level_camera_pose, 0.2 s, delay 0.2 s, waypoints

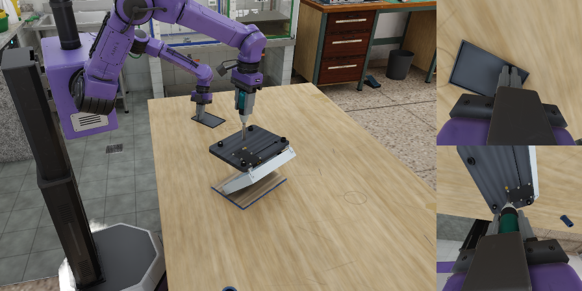R 73 499 981, -7 100 -5, 58 0 -82, 35. L -103 808 1500, -14 95 -28, -91 -1 41, 6. Base. Camera 827, -1 55 84, 100 1 0
R518625495493600495558500418035 L474702625486595472409499541006 B500500500

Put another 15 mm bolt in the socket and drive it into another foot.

R518625496493600495557500418001 L475702628487596473409500541008
